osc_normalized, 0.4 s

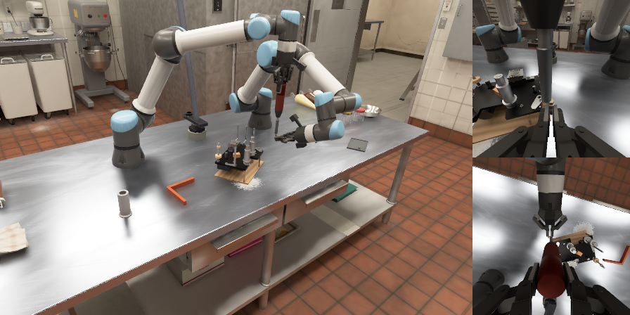R 486 124 390, -1 -2 -100, 26 -97 1, 37. L 503 131 153, -89 -22 -41, -24 97 0, 4. Camera 1461 -911 775, -68 56 -46, 62 78 4

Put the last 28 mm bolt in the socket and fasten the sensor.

[0.000, -0.001, 0.000, 0.000, 0.000, 0.000, 0.99, -0.008, -0.032, 0.008, 0.016, 0.017, 0.005, 1.00]
